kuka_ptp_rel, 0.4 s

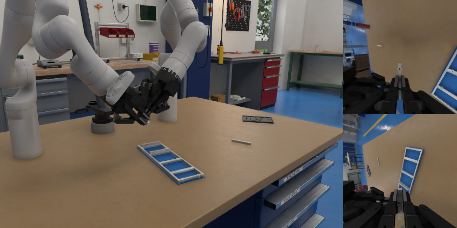R joints 12 30 18 114 -64 64 -132, 456 -120 185, 0 71 -71, 0 -71 -71, 9. L joints 42 32 19 110 -78 49 33, 428 -89 187, 0 -70 -71, 1 71 -70, 5. Camera 1093 -584 408, -71 65 -26, 67 74 1

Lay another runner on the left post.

R: PTP_REL {A1 0.00, A2 0.01, A3 -0.02, A4 0.02, A5 -0.03, A6 -0.01, A7 0.07}
R: GRIP(26.0)
L: GRIP(0.0)
